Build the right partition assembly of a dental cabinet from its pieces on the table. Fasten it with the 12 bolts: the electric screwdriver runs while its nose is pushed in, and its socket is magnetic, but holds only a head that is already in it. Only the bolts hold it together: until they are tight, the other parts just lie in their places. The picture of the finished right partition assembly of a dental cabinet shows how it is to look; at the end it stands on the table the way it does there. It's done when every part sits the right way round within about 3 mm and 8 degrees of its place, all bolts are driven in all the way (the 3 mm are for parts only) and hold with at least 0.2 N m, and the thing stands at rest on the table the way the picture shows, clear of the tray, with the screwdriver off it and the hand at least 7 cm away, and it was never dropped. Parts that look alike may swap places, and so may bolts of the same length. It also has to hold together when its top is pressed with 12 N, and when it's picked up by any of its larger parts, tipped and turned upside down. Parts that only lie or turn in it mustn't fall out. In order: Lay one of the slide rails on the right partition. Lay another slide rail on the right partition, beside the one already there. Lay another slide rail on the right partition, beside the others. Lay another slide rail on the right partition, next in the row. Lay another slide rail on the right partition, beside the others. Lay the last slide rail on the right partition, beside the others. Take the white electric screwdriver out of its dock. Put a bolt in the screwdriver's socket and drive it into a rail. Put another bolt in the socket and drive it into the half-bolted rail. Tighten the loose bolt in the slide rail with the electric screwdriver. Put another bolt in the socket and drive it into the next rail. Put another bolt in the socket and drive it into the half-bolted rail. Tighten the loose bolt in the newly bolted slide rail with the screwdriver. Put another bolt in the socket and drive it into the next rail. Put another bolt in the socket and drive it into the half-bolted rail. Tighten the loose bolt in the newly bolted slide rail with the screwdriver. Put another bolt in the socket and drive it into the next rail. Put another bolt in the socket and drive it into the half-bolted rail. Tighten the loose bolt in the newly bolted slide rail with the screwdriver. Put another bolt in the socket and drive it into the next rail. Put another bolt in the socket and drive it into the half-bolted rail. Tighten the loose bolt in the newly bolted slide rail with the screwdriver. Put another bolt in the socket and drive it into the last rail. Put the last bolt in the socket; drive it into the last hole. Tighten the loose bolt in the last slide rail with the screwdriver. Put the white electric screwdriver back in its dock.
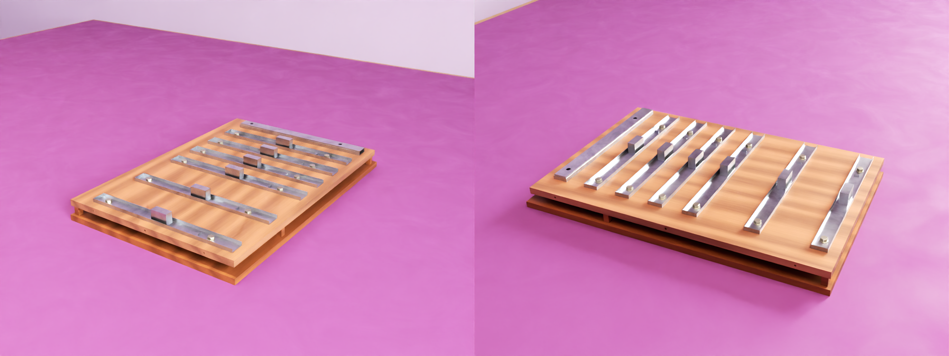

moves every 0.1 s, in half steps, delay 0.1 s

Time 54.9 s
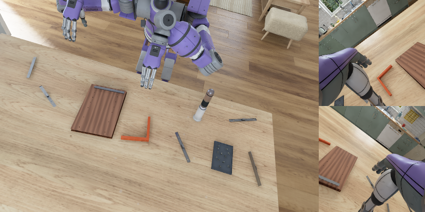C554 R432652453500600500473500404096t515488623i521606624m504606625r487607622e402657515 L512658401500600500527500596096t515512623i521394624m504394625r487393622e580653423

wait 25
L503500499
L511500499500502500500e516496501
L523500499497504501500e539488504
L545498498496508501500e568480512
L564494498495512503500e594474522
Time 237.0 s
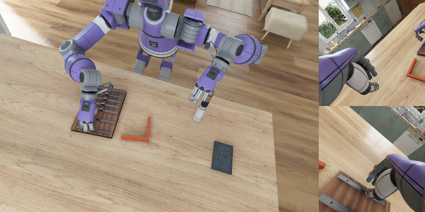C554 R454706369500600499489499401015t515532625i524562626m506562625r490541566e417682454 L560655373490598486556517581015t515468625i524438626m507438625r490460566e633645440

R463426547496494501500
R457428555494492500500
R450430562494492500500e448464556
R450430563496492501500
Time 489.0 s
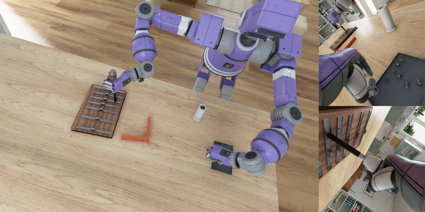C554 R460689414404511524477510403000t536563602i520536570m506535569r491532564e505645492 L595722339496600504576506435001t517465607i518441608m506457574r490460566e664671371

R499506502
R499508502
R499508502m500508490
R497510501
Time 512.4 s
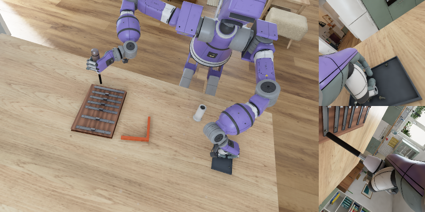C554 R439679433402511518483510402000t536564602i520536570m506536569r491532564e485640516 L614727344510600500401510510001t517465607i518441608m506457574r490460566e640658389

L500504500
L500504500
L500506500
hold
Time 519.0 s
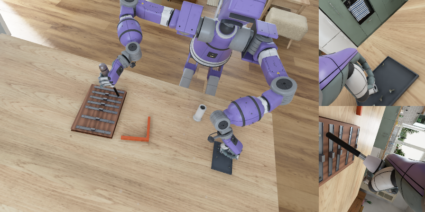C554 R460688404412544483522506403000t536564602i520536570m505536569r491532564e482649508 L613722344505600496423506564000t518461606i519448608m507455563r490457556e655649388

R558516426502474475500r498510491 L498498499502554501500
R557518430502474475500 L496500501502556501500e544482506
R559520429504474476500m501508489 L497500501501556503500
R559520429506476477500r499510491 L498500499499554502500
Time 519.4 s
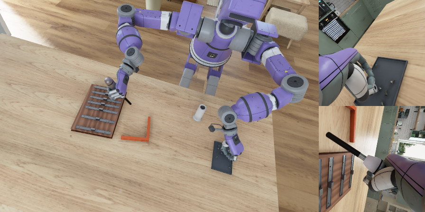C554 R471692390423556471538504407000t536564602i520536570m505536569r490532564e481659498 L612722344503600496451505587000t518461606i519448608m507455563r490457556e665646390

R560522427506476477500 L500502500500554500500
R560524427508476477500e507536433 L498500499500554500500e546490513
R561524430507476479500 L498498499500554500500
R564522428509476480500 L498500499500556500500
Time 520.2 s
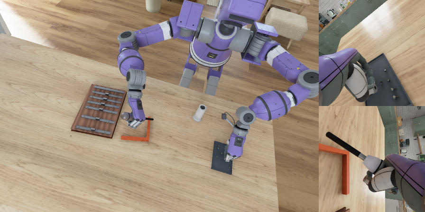C554 R501704357457580459568499427000t536564602i520536570m506536569r491532564e488674467 L611722344504600497535502594000t518461606i519448608m507455563r490457556e681641395

R571526439512480483500 L499506502510552489500
R572520435512480483500m500507489 L496498499512552489500
R571518439511480485500 L492492499512550489500
R574520440513480487500r499510491 L485486506512550489500
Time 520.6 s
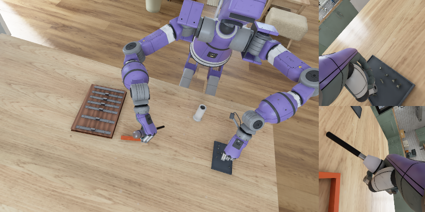C554 R517709344473588461579497438000t536564602i520537570m506536569r491532564e498677449 L610721344512599503567490574000t518461606i519448608m507455563r490457556e681640395

R574524442513480487500 L470474513508552490500
R574528447513480487500 L455464521503552491500
R565528456510484489500 L444466530499554491500
R556528466509486490500m499507489 L436474536496556494500
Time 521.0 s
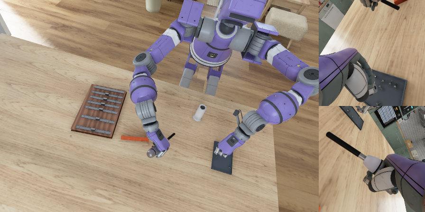C554 R531715334485593466585495448000t536564602i520537570m506536569r491532564e513677433 L602715348518598499587485547000t518461606i519448608m507455563r490457556e675639393

R539526483506490494500 L433486537492556497500
R529520495503494497500 L429494538491556501500e464510488
R513514504 L431500536491556503500
R505506504 L434502535489556507500
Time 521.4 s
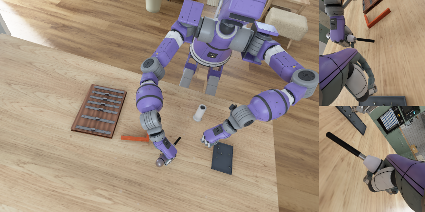C554 R538720332489594468588494452000t536564602i520537570m505536569r491532564e519678429 L585713356514598484599487503000t518461606i519448608m507455563r490457556e668641391

R501500503 L435502538491558510500
R502500501502500501500r498510491 L437504538490558511500
Rm500507488 L439514537489556513500e470538494
L440526535489552515500
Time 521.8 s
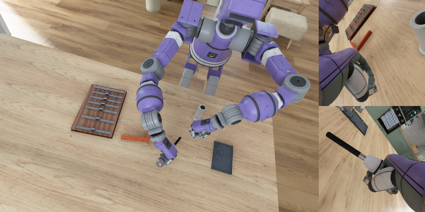C554 R538721332489594469588495452000t536564602i520537570m505536569r490532564e519677429 L572715363499597475594493467000t518461606i519448608m507455563r490457556e662649389

L446534524491546516500
R499500502 L453540516493538515500
L464530501494524511500
Rm501507489r499510492 L475522492497512509500
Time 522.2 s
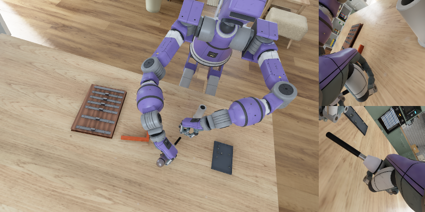C554 R538721332489594469588495452000t536564602i520537570m505535569r490532564e519677429 L561722366482594473582499443000t518461606i519448608m507455563r490457555e655660389

Ri501509486 L487512489496504513500
Rr500510492 L496508494495500515500
L501502498496500511500
hold
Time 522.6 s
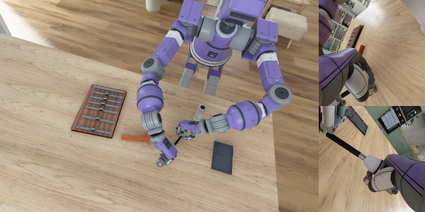C554 R538721332489594469588495452000t536564602i520537570m506536569r491532564e519677429 L559724365473592471581505441000t518461606i519448608m507455563r490457556e656665390

hold
L500498500
hold
hold
Rm500508489 L500500500
Rr499510491
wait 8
Rm499508489
hold
hold
Lt500496498
Ri502509487 L499498502500506519500t500492496i501508495m500500501r500500501
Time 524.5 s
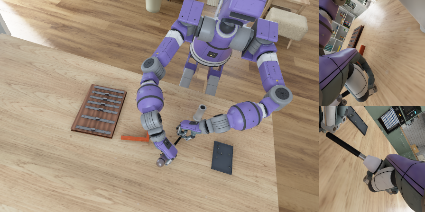C554 R538721332489594469588495452000t536564602i520536570m505536569r491532564e519677429 L559723365472591470581505441000t518461606i519448608m507455563r490457555e656665390

L499496502500514544500t501490494i502510493e542570518
Rm500508489 L503498499502516564500
L502500494503516568500t502489494
L501500490504510552500m500500499r500500499
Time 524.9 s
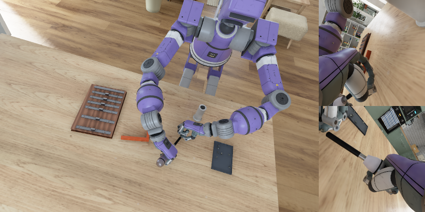C554 R538721332489594469588495452000t536564602i520537570m505536569r491532564e519677429 L558722365441577475569531434000t516461606i520449608m507455563r490457556e664684396

Rm501508489 L499500491505506529500i502510493
Rr498510492 L497498495
L497500497
L497498497503502499500
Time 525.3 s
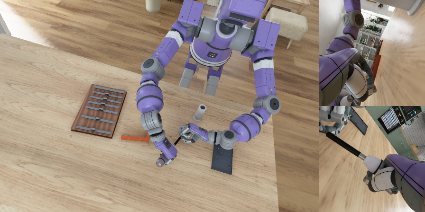C554 R538721332489594469588495452000t536564602i520537570m506536569r491532564e519677429 L557722363427565480559545433000t516460606i520449608m507455563r490457555e662690399

L499498497503502497500
Ri501509487 L499498497509506490500t503490494
Rr499510491 L497498497516510482500e466468481
L497498497520514477500
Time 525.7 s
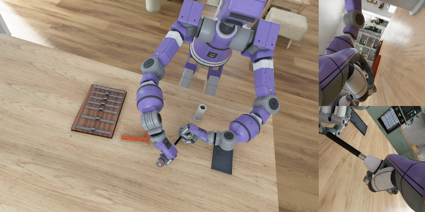C554 R538721332489595469588495452000t536564602i520537570m506536569r490532564e519677429 L557722363431571488558546433000t517461606i520449608m507455563r490457555e657687397

L499496497522514478500
L499496497520514477500t503489494
Rm500508489r500510492 L499496497517512480500
L499496497513508479500
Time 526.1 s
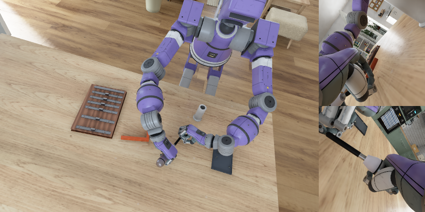C554 R538721332489595469588495452000t536564602i520537570m506536569r491532564e519677429 L557722364442581505559546434000t517461606i520449608m507455563r490457555e646680394

L499496497509504478500
Rr499510491 L496494499492492466500
L494496500474478451500e530440478
L495496503464470444500
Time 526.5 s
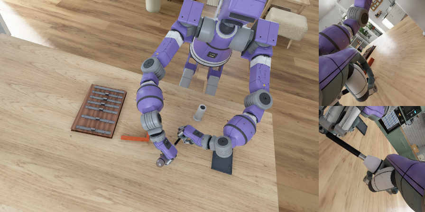C554 R538721332489595469588495452000t536564602i520537570m506536569r491532564e519677429 L557722363464593499572527436000t519461606i520449608m507455563r490457555e645672391

L494500504457466438500
L492504506454464434500e449384494
L492504504453462432500
L496502501457466439500
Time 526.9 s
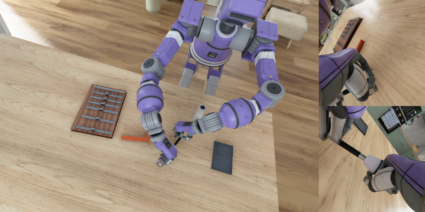C554 R538721332489594469588495452000t536564602i520537570m506536569r491532564e519677429 L557722363508594468585477454000t519461606i520449608m507455563r490457555e636649390

L498500499473480466500
Rm499507489
Ri502509486
hold
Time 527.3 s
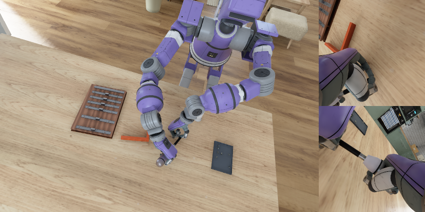C554 R538721332489594469588495452000t536564602i520537570m505536569r491532564e519677429 L558722362532584456583452470000t519461606i520449608m507455563r490457555e628644393

hold
Rm500507489 L500500500502500501500t500491495i501508495
L504500501504502506500t500493496i501507496
L503502503508504509500t499495497i500505497r500499500
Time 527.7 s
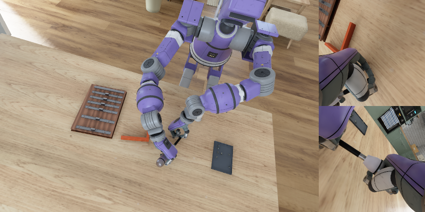C554 R538721332489594469588495452000t536564602i520537570m505536569r491532564e519677429 L558722362532584456583453470000t519461606i521449608m507455563r490457555e629645392

L504504506t500497498i499503498
L506506508504502501500m500500502r500500502
Rm501507489 L507506511505504504500r500501502
Ri501509486 L511508512509510518500m500501503r500501502
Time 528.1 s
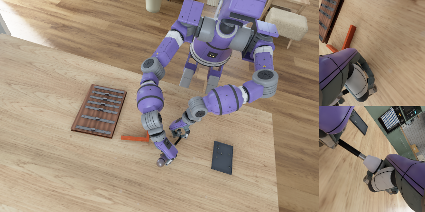C554 R538721332489594469588495452000t536564602i520537570m505536569r491532564e519677429 L559723363528587458584457466000t518460606i519449608m507455563r490457556e632646391

Rr499510492 L515506513518522540500t499498499r500501502
L515506513525532557500e613572484
L514506509526536568500
L511504504521530564500t500498499
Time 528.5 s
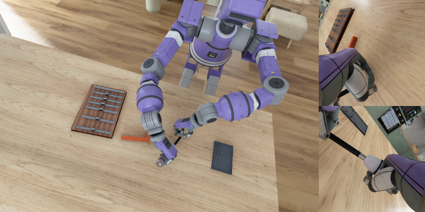C554 R538721332489594469588495452000t536564602i520537570m506536569r491532564e519678429 L560724367492595469584490447000t518460606i520449608m507456566r490458559e653660389

L509502499511514537500
Rm500507489
L498500499501502503500
hold
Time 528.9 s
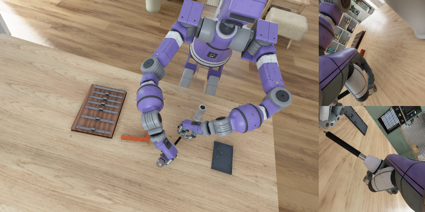C554 R538721332489594469588495452000t536564602i520537570m506536569r491532564e519678429 L560724367468592478578513439000t518460606i520449608m507456566r490458559e658669390

hold
hold
hold
Rr499510491
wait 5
Rm499507488
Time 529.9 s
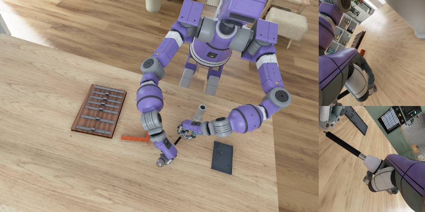C554 R538721332489594469588495452000t536564602i520537570m505536569r491532564e519678429 L560725367467592479578513438000t518460606i520449608m507456566r490458559e658669390

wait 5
Rm500507489
hold
hold
Ri502509487m501508489
hold
hold
hold
hold
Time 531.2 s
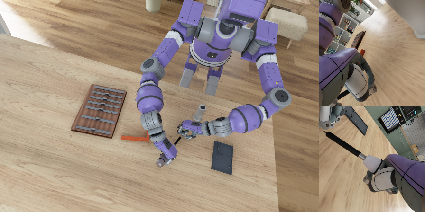C554 R538721332489594469588495452000t536564602i520537570m506536569r491532564e519678429 L560725367467592479578513438000t518460606i520449608m507456566r490458559e658669390

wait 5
Rm500507489
hold
hold
hold
hold
L502498501
R499496497r499510492 L505494497502496494500
R495494496m499508489 L511486493503492491500m500500501
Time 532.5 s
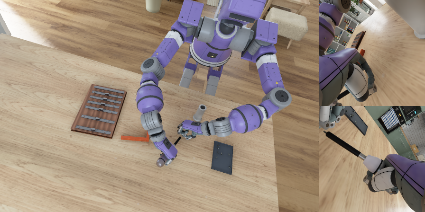C554 R538721332489594469588495452000t536564602i520537570m506536569r491532564e519677429 L561724367468592479578513439000t518460606i520449608m507456566r490458559e658668390

R484486497497502501500 L523474489506482487500t500500499i500500499m500500503r500501502e513458494
R472476503494506504500 L537464483507472485500t500503500i499495500m499500506r500501505
R456464513491510508500e454492531 L552460475509462484500t500505501i499493501m499500507r500501506
R441458525488514511500 L561464469510454482500i499493501r500501505
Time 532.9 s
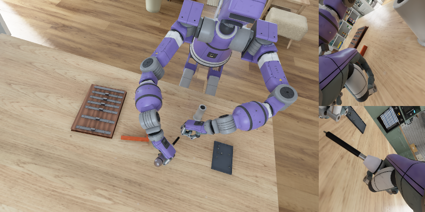C554 R532716332485593466586495449000t536564602i520537570m505536569r491532564e514676432 L569718363483596479590506456000t518462606i519445608m506456571r490459563e663658389

R430450540483518513500 L568474466511448480500
R429452550482520515500i501509487m500507489 L570488466510446482500t500501500m500500501e535444507
R427454556482522517500 L572494467509446484500
R426460558482524517500 L571496464509446486500
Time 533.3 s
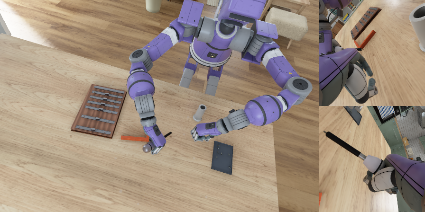C554 R518707340471586459579497439000t536564602i520537570m505536569r491532564e499676447 L582714357501598483599497489001t518465606i518441608m506456574r490460566e671647391

R426462560483524520500 L571498462510446489500
R427464560484524522500m501507489r499510491e455482578 L573498463509446492500e529470514
R429466561484524522500 L573500463508446494500
R430466565484526524500 L576504462508446496500
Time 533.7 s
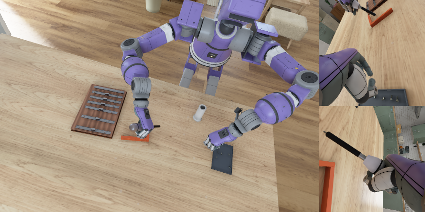C554 R501699353451574455567499426000t536564602i520537569m505536569r491532564e489673464 L599714349513599492595490528001t518465606i518441608m506456574r490460566e678641393

R431468568485526527500 L575516466508446496500
R434468567487526527500 L569522468507450498500e518492508
R432470566489528528500 L564528473506456500500
R436468567490530530500 L551528479503466505500e527516509
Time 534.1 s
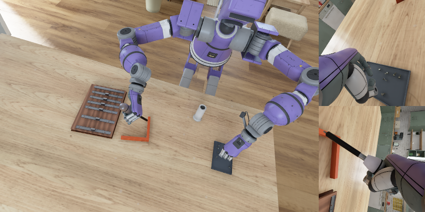C554 R485691368429557459551501414000t536564602i520537569m506536569r491532564e484670479 L614718342515599504577485562001t518465606i518441608m506456574r490460566e683640396

R437472570491532533500 L537524489497478509500e538530513
R441474571493532535500e493480546 L521512494494490513500
R443480572494534538500 L508502496496496507500e516510508
R443486570494534538500m500507489e499484529
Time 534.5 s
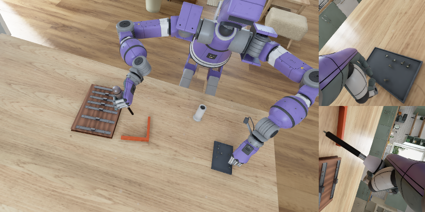C554 R471684383410534473530505405000t536564602i520537569m506536569r491532563e482667490 L621721340508600504569492572001t518465606i518441608m506456574r490460566e689643398

R451506558498530533500 L501508503499500502500e506510502
R458502543499526527500 L499496497493502508500
R478514529503518518500 L505506504491502514500
R488504517501512511500r499510492 L504496501487502519500
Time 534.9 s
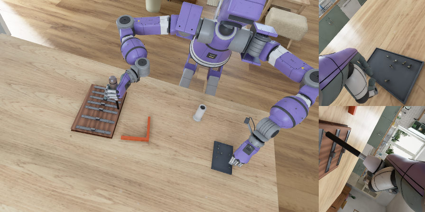C554 R461684396401510493508507401000t536564602i520537569m506536569r491532563e482668493 L621722340502600500569499572001t518465606i518441608m506456574r490460566e692646399

R495504509m499508489 L503500503491502514500
hold
hold
hold
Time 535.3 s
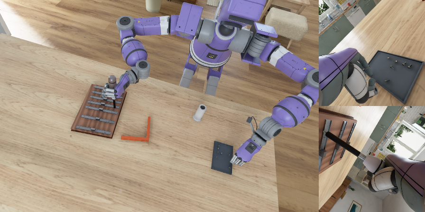C554 R460685397400508495506507400000t536564602i520537569m505536569r491532563e482668493 L621722340496600496570506571001t518465606i518441608m506456574r490460566e695647401

R503498499
hold
Rm500508490
hold
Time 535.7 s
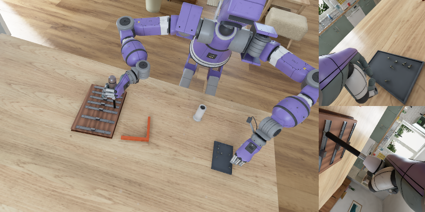C554 R460685397400508495505507400000t536564602i520537569m505536569r491532563e482668492 L621722340496600496570506571001t518465606i518441608m506456574r490460566e695647401

hold
hold
R499500502499500497500i502509487
Rm501507489
hold
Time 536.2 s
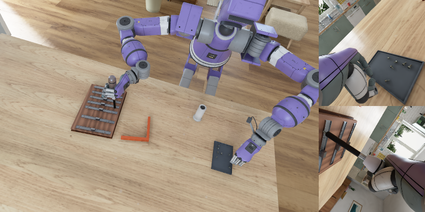C554 R460685397401509495506507400000t536564602i520537569m506536569r491532564e482668493 L621722340496600496570506571001t518465606i518441608m506456574r490460566e695647401

R500498500
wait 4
Rm500507489
Ri501509487
hold
hold
Rm499508489
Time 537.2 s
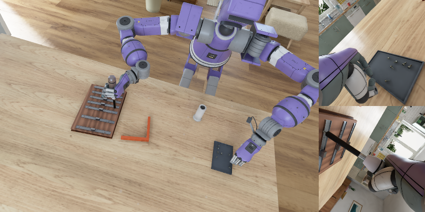C554 R460685397401509495505507400000t536564602i520537569m506536569r491532563e482668493 L621722340496600496570505571001t518465606i518441608m506456574r490460566e695647401

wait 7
Rm500507490
hold
hold
hold
R499498502m501508490
R497502508
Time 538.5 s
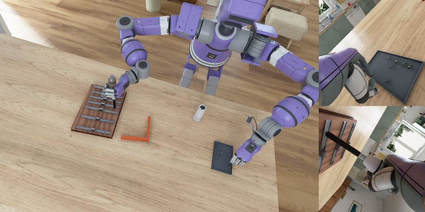C554 R460685397401509495505507400000t536564602i520537569m505536569r491532564e482668493 L621722340496600496570506571001t518465606i518441608m506456574r490460566e695647401

R495504515
R492506518
R491506520
R495508515m500507489
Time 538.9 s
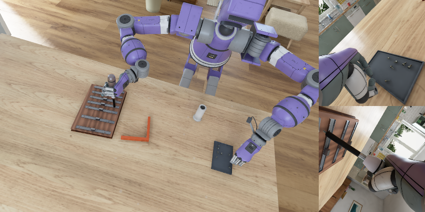C554 R459686400401509495506507400000t536564602i520537569m506536569r491532564e481665496 L621722340496600496570506571001t518465606i518441608m506456574r490460566e695647401

R497504508
R499502504
R499500502
hold
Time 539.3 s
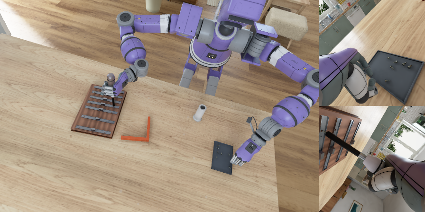C554 R458687402401509495506507400000t536564602i520537569m506536569r491532564e481665497 L621722340496600496570505571001t518465606i518441608m506456574r490460566e695647401

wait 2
Rm499507489
hold
Ri502509487
R500502500
R501504498
R500504500
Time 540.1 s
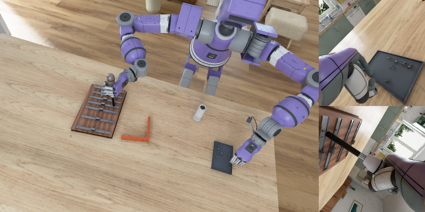C554 R458688401401509495506507400000t536564602i520537569m505536569r491532563e481665497 L621722340496600496570506571001t518465606i518441608m506456574r490460566e695647401

R500502500
R500504500
R500500500
Rm500508489
hold
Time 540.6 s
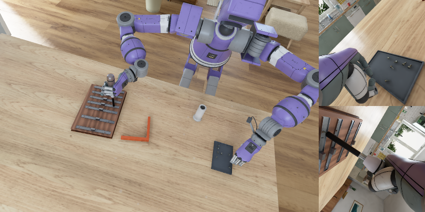C554 R458688401401509495505507400000t536564602i520537569m505536569r491532563e481665497 L621722340496600496570506571001t518465606i518441608m506456574r490460566e695647401

Ri501509487
hold
Rm501507490
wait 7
Rm500508489
hold
hold
hold
hold
hold
Rm499508490
hold
Ri502509487
hold
hold
Rm500507489
hold
hold
hold
hold
hold
hold
R499498502i501509487m501507489
R499496502
R499492502
R500492500
hold
